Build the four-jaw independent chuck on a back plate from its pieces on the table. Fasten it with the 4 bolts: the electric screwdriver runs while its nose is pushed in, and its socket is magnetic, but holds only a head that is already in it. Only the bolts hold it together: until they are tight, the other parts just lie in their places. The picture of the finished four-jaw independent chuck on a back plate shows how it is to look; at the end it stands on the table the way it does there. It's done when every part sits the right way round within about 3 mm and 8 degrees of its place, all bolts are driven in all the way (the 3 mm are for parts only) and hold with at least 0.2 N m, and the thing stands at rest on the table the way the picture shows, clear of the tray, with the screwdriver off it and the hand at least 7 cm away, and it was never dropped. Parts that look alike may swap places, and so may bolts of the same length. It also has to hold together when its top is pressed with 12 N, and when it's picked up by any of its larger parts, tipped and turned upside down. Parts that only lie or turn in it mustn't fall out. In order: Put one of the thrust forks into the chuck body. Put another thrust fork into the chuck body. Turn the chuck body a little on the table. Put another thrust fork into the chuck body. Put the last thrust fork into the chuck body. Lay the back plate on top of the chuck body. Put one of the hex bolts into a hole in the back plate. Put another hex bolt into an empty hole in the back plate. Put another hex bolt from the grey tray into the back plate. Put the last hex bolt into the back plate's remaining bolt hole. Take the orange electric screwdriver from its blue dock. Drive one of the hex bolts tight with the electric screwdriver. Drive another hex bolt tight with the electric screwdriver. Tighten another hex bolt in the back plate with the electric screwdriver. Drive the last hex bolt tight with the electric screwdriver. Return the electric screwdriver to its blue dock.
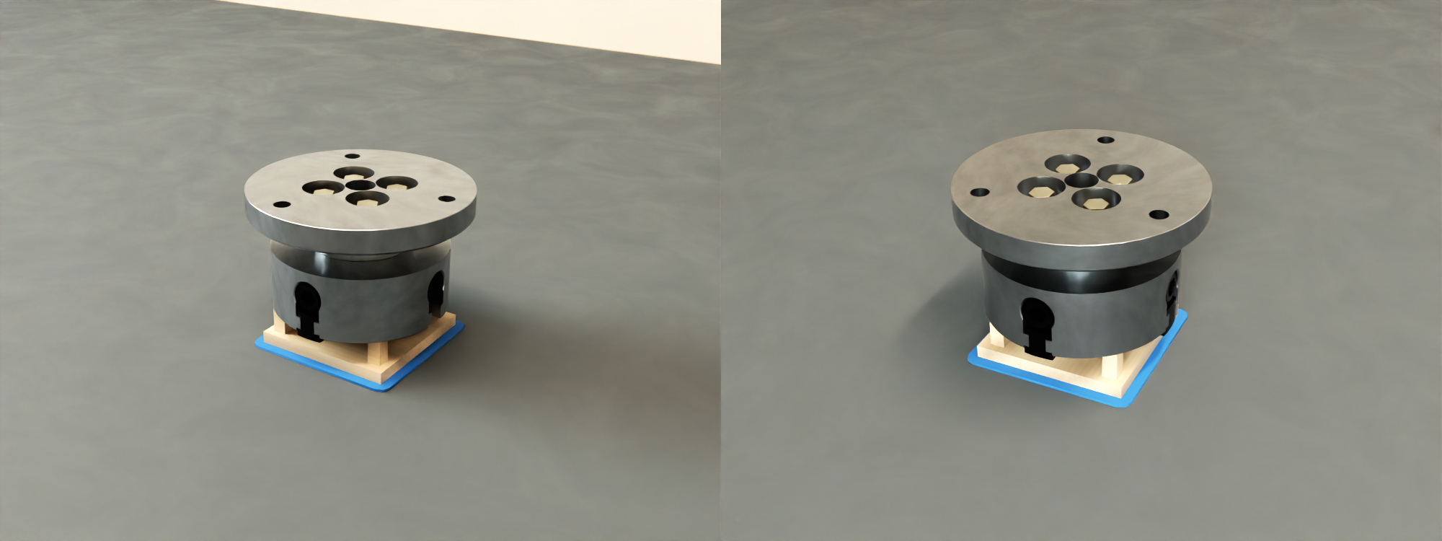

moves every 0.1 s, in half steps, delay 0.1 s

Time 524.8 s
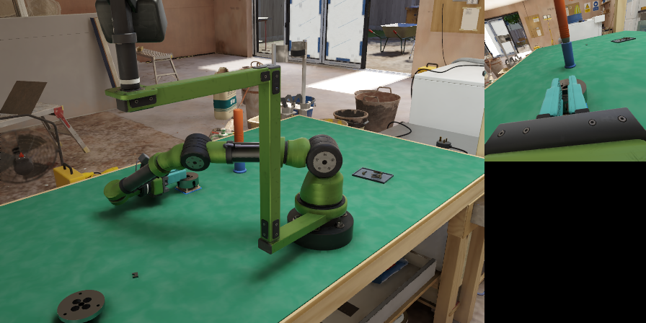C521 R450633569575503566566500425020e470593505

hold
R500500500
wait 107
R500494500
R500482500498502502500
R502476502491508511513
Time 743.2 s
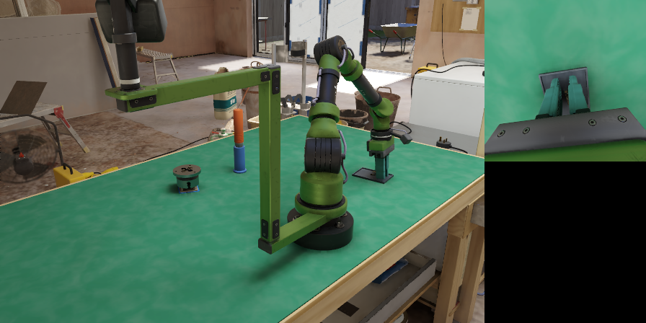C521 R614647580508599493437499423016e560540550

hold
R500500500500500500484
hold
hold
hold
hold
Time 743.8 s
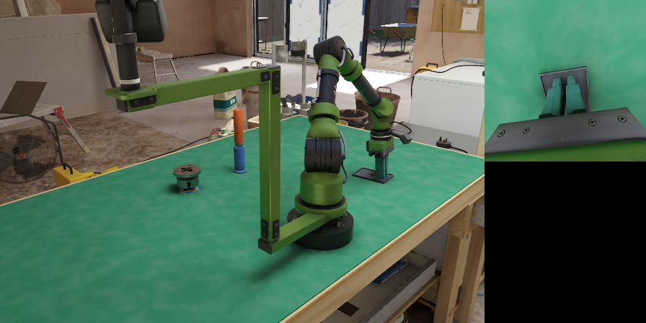C521 R614647580508599493437499423010e560540550

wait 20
R498492500
R496480502500502500500
R479468508502508500500
R455460516502516502500
R427468520500526502500
R407482519500534502500
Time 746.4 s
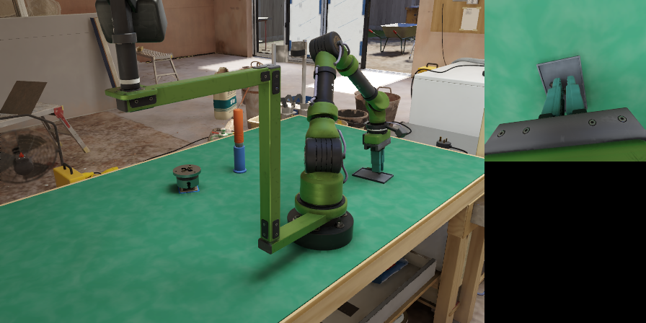C521 R609641582507600494432500427010e556536547

R399492514502538502500
R396494510502538502500
R398496504502538502500
R401496496502540504500e444488472
R401494488502540504500
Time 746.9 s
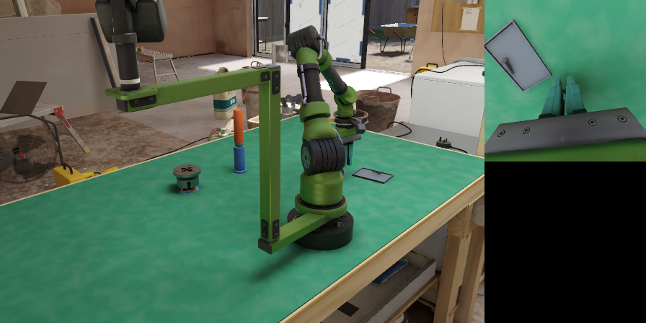C521 R581638585504600494411501455010e540532542

R400492482504540502500
R402492476504542500500
R401494470502544502500
R405494463500546502500
R409492461498546500500
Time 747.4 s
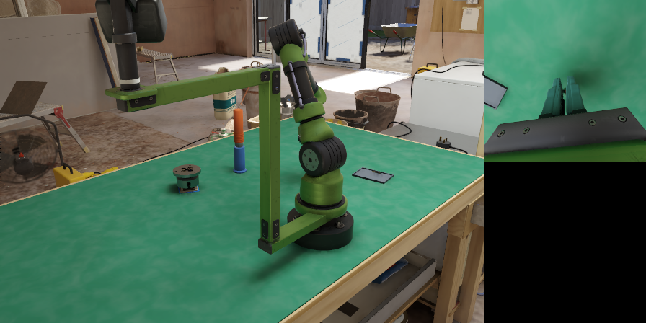C521 R554636579501600497400500493010e527527529

R407490461494546500500e464494451
R405486463488546503500
R405484467485546507500
R404484475483546509500
R403484486479544512500
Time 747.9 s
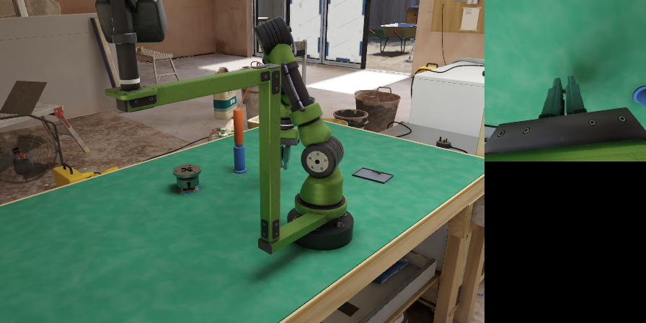C521 R528632569496599490407500537010e518525517

R399484492475542516500
R398480498474540522500
R398476504472540526500e476520524
R394474506472540530500
R390472509473542534500
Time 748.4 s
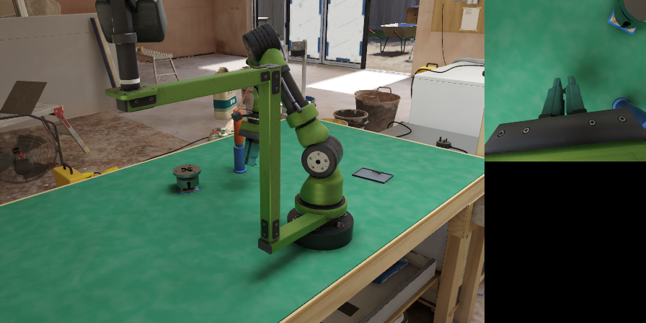C521 R500627567473592473429500571010e511530519

R390472511475544538500
R392476510479544540500
R396478510483544541500
R399476512485544541500
R405478511489542541500
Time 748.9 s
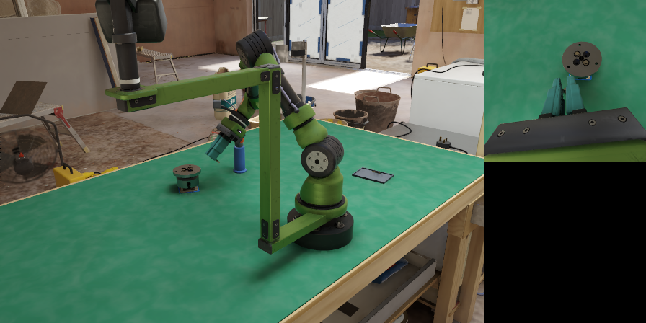C521 R469620569432569473463500593010e507533523

R412484509493540541500e475512486
R430500507497534534500
R450520504500524524500
R472528502501514514500
R490526501
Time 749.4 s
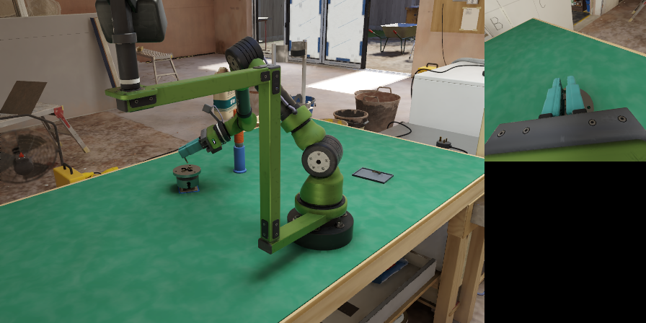C521 R448618571409541496495500600010e500537521

R498516500
R500506500
hold
hold
hold
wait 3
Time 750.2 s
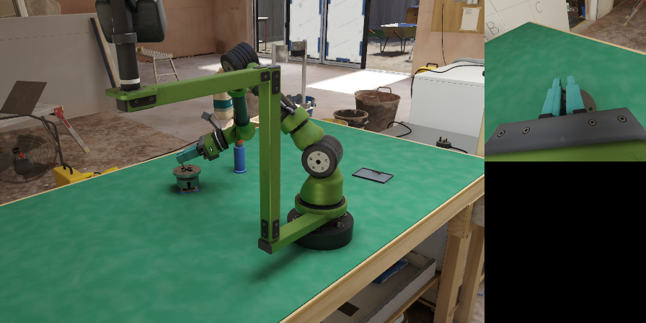C521 R447622571408539498498499600010e498540522

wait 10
R498502506
R495502514
R495506512
R498512506
R500512504
R500510502
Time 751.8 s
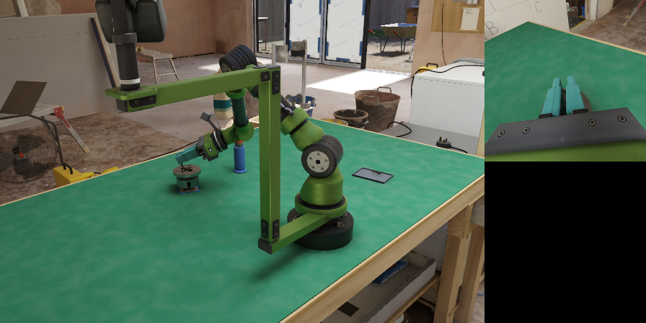C521 R446624573408539498498500600010e497542524

R500508500
R500506500
R502504500
hold
R502504500
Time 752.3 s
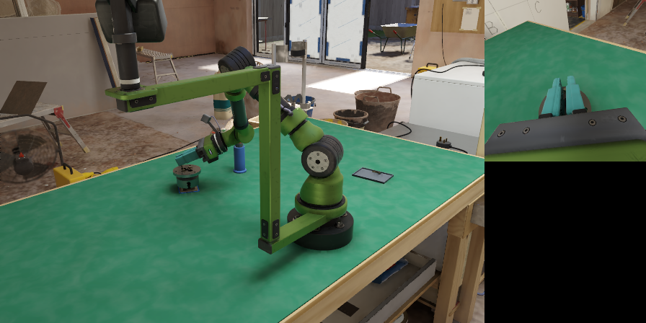C521 R446625574408538498498499600010e496543525

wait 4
R502502500
R500500500
R500500502
hold
R498502502
hold
R498504502
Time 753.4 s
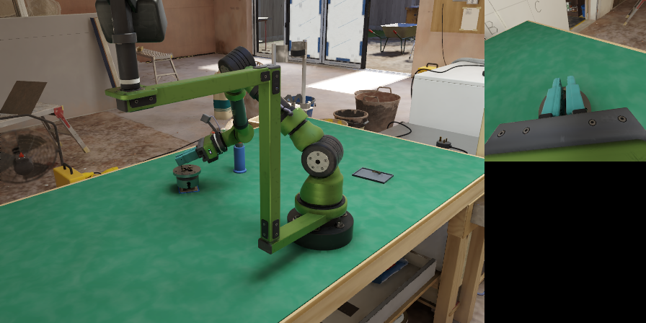C521 R445625574408539498498500600010e496543525

R498504502
R496502502
R496502502502500504500
R498502502501500510500
R502500502501500518500
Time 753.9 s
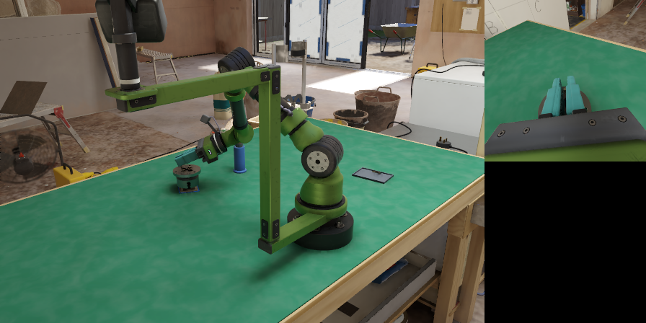C521 R445626574408538498498500600010e496544526

R504500500502500522500
R504502500500502524500
R504502500499500518500
R500502500501500508500
hold
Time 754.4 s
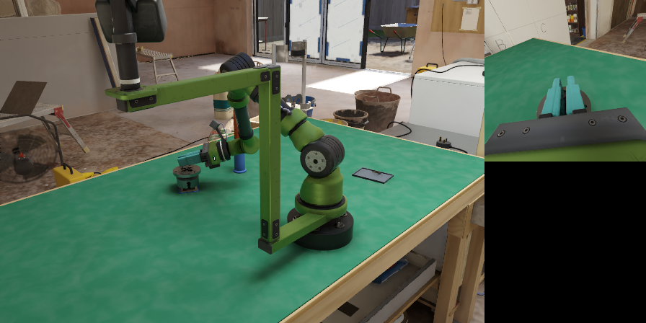C521 R447626574402521498498500600010e497548533

hold
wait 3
R498500500500500502500
R500500500501500508500
R502502500501500512500
R502502500501500512500
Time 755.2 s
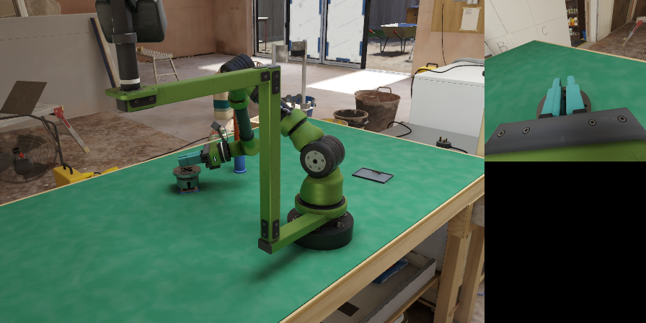C521 R447626574402519498498500600010e497549535

R504500500499498512500
R504502502499498512500
R504504502499500512500
R504502502501502512500
R504502500501502508515
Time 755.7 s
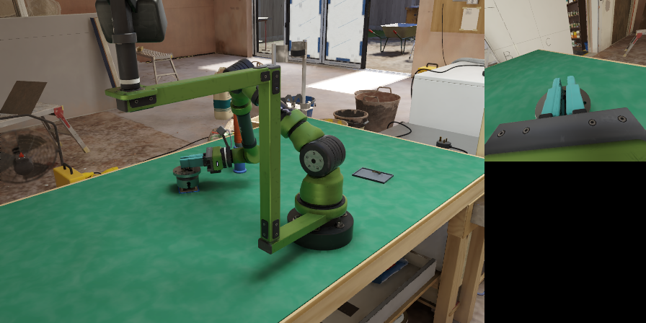C521 R448626574400507497497500600010e499553541

R502502500500500504508
Re496506498
hold
hold
R500500500
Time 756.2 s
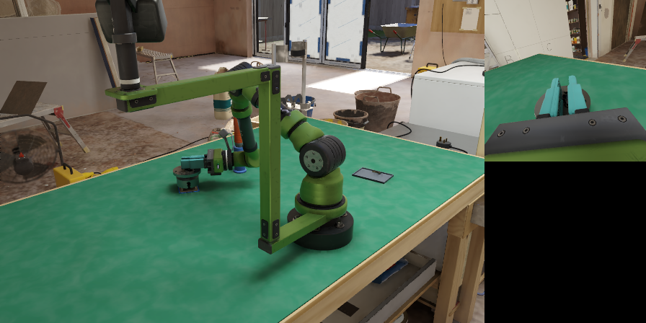C521 R449627574400503498498499600018e498555542

R500498500
R500492500
R500488500500500500540
R498488500500500500540
R498490500500500500540
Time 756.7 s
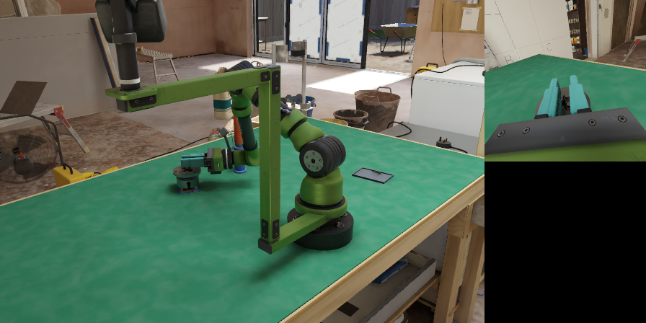C521 R449625574400503498498499600018e499554541

R500496500500500500540
R500500500500500500540
R500500500500500500528
hold
hold
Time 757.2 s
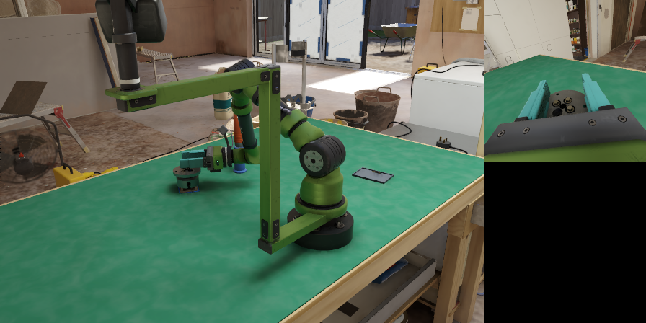C521 R449624574400503498498499600062e499553541

hold
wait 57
R502492500
R504480498
R521474492500492494500
R547474484499480488500
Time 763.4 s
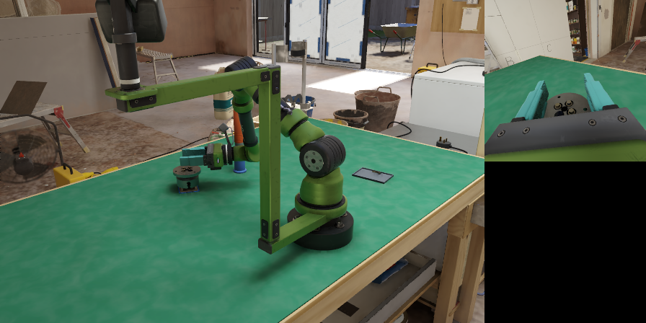C521 R450621573400504497497499600062e500551540

R568488477503472482500
R584510471504466478505
R594520471504460476500
R600520472506458475500
R605518486510456475500
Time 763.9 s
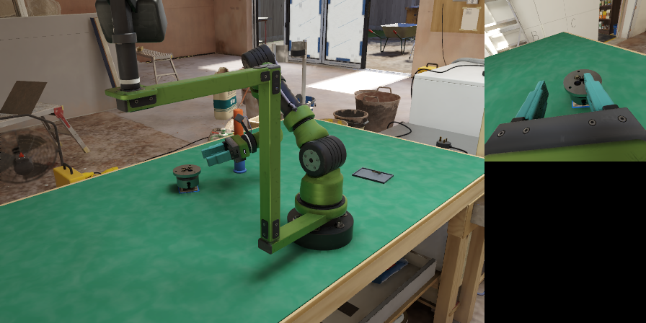C521 R471621567408523468467500595062e511544543

R606514502514454473505e536498521
R604510518516454475497
R599508532518454477500
R592508547520454478500
R585508560521456480500
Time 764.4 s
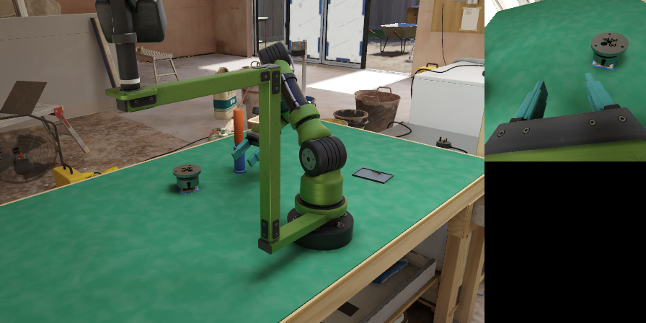C521 R500624571437549440431499573064e522543549

R585506564521458482500
R587504559521460484500
R590504553523460486500e520520523
R596508549523460488500
R597506539523462492500
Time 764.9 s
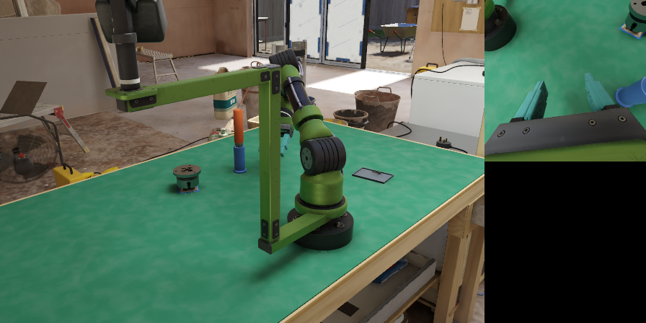C521 R524626587471570434408500540064e529548556

R599504528524464494500
R602504522524464494500
R604504520522464496500
R603502514522464498500
R603500504522466498500
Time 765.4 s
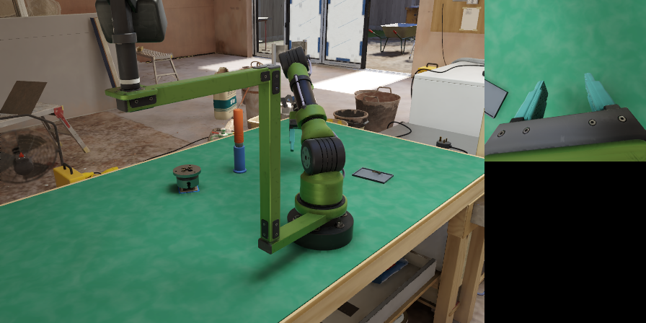C521 R553627594496584446400499506064e536547557

R600502500522468500500
R598504500522468502500
R598504496520468502500
R598500490520468504500
R597500482520470504500
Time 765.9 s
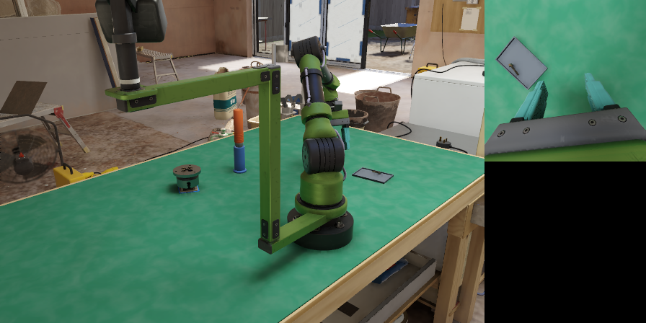C521 R581628594509593465403499475064e545540552

R596500476518470505500
R594502477519470507500
R592504477517472509500
R582512476515474509500e537498489
R568522475513476507500e524504500
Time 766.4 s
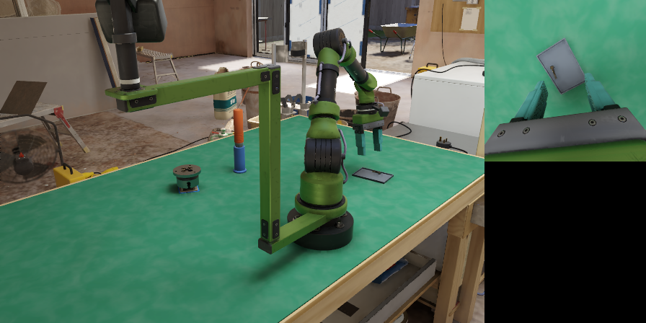C521 R607629587508598484414499449064e558534544

R547534480508484505500e517512511
R527542490506492504500e510520519
R514536497
R506524500500498500500e499514514
R502512500
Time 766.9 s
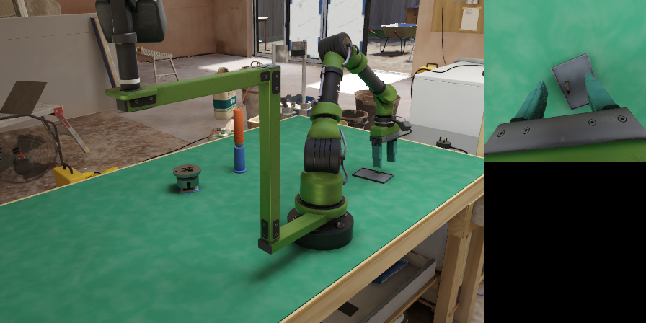C521 R616638584506599492420500440064e563538547

hold
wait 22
R500502500500500500483
R498506500
R498510500500502500463
R496514502
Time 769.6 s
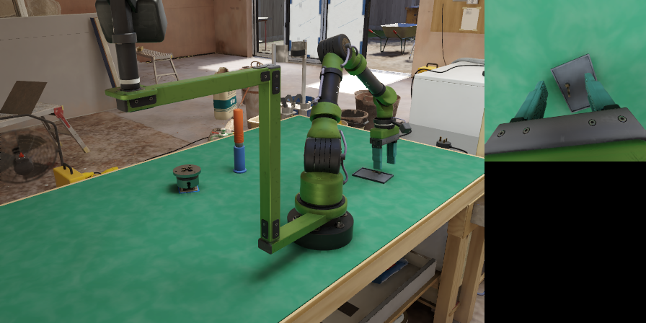C521 R616639584506599491421500439061e563539548

R496516504500504500469
R496518504
R496518506500502500500
R496518504500502500500
R498518502
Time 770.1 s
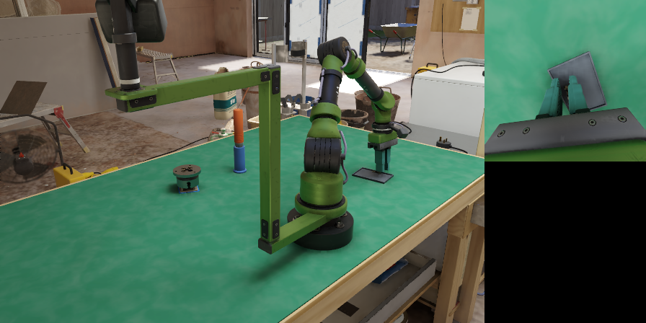C521 R615644585506599491419499441016e563541551

R498516500
R500512500
hold
R500506500500500500484
hold
hold
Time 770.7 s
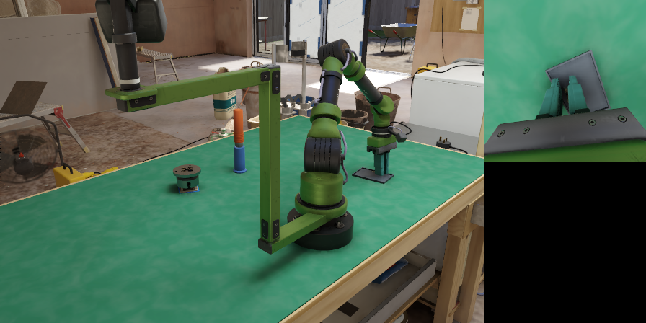C521 R615647585506599491419500442016e563542552

hold
hold
hold
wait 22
R496496498
R494482498498502500500
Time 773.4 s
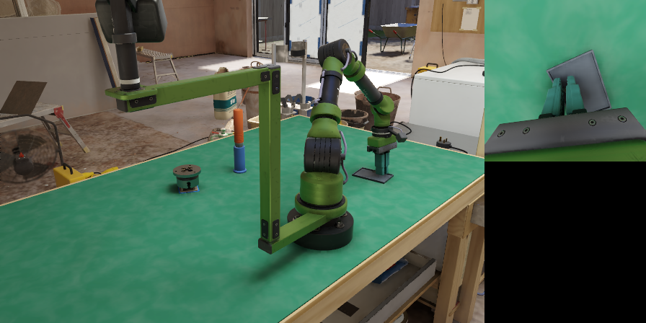C521 R615646585506599492419500442010e563542552

R476468504500510500500
R447460512502518502500
R423472516502524502500
R403490518502530502500
R397496512502534502500e435486489
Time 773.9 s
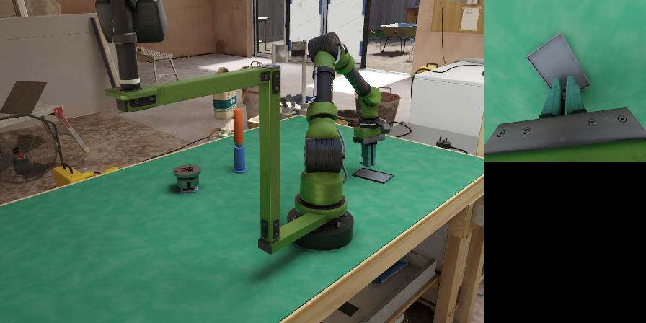C521 R602639588504600492411500455010e556537548

R396494502502534502500
R397490496502536502500
R399488492502536502500
R400492484502536502500
R400496476504538500500
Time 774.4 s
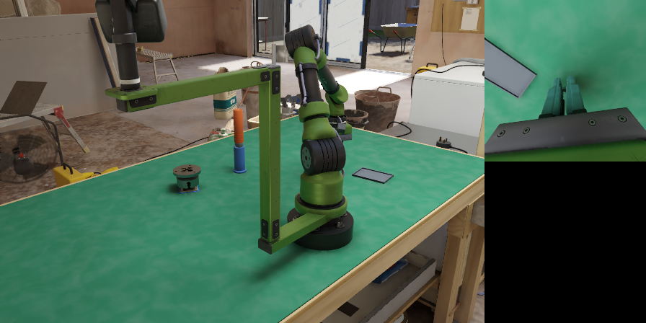C521 R573637587501600494401500488010e539532542

R399492468504538500500
R401488462502538502500
R406488455500542502500
R410492453496544500500
R408490455490542503500
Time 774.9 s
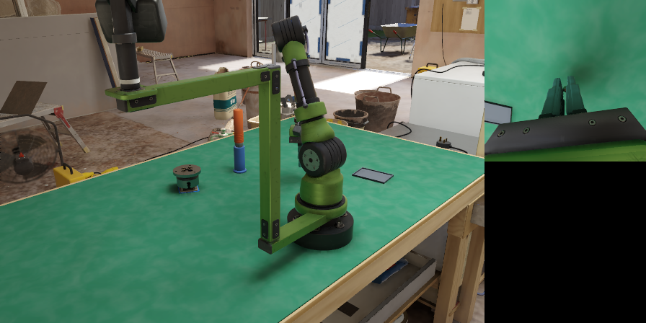C521 R546634577499600497403500526010e529525526

R403486459486542505500e473496464
R397482468483542507500
R394480476479540512500
R392478480475540518500
R390476484472540522500
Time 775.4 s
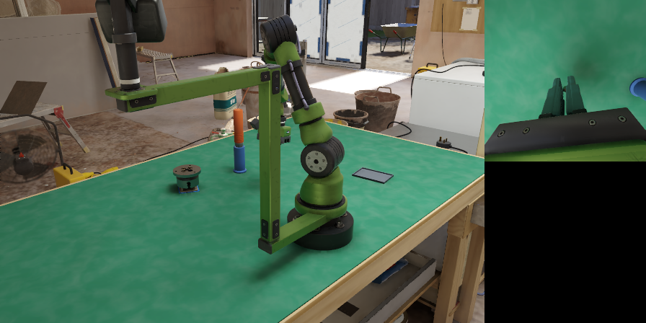C521 R518630568489598483421501561010e522524518

R389476495470538528500
R386474503468538533500
R386476505469540539500
R390478507471542542500
R392476504473542544500
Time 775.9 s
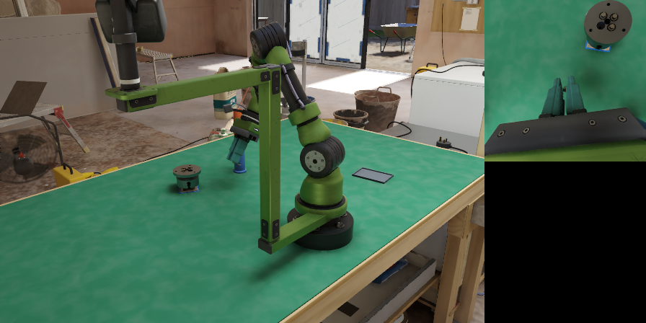C521 R487623567452581467448504585010e516528523

R390474503478542546500
R394478504481542546500e480512504
R402482506485542545500
R422498504491534537500
R450516504496524526500
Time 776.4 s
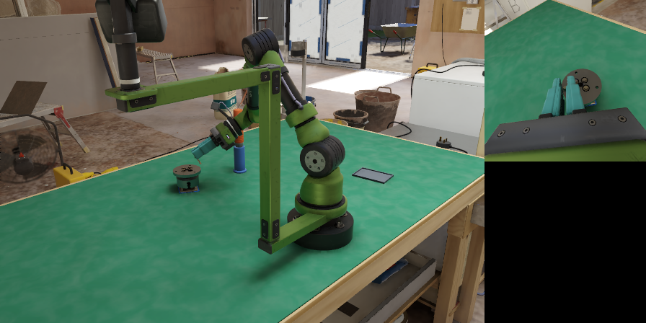C521 R458618567414548480481507598010e511532526

R474524504497514514500
R492524503
R498514500
R500506502
R502502502502500500500
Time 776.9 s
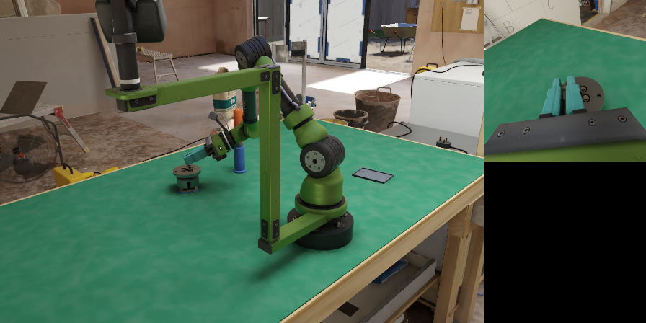C521 R453622567409539487489508599010e507537529

R502500500
hold
hold
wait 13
R498500504
R499500510
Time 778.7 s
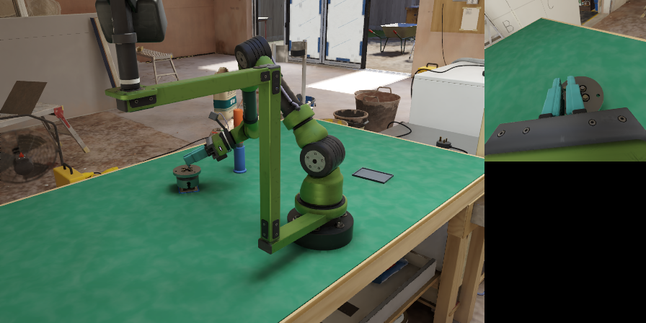C521 R453623567409539487489507599010e507537529

R499502512
R499506508
R500510504
R500510502
R500508500
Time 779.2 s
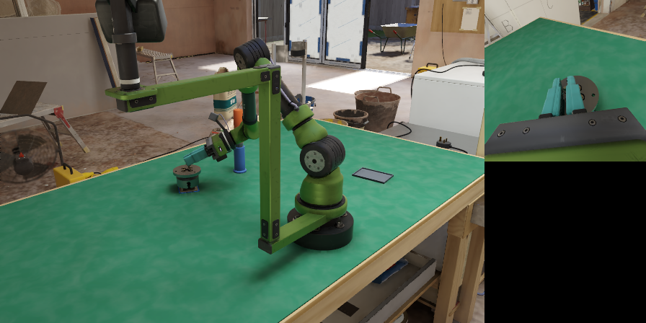C521 R453624569409540487489507599010e506538531

R500506500
R500504500
hold
hold
hold
hold
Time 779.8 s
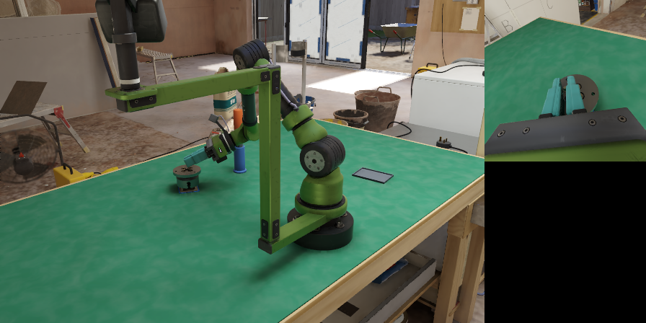C521 R453625569409539487489507599010e506539532

hold
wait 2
R498500500
R498498502
R498500502
R498502500
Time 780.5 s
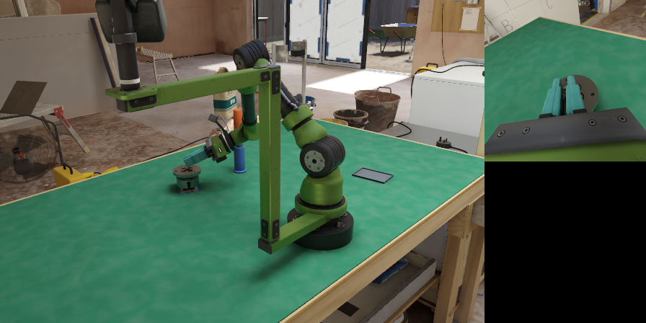C521 R452625570409539487489507599010e506539532

R498502498
R496504498
R496504496
hold
R496504498500500502500
R498502502498500506500
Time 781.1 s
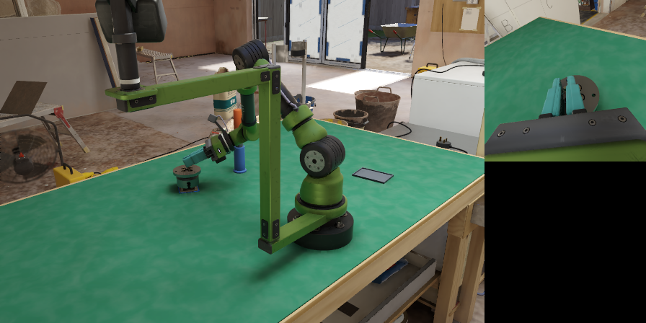C521 R452625569409540487489507599010e505539531

R500502502499502514500
R502502502500502522500
R502502502498502524500
R502502500498502522500
R500502500
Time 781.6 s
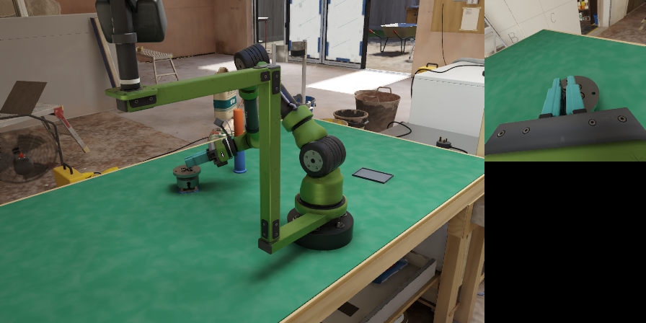C521 R453625570404527487489508599010e506543538

hold
R496500500500500502500
hold
hold
hold
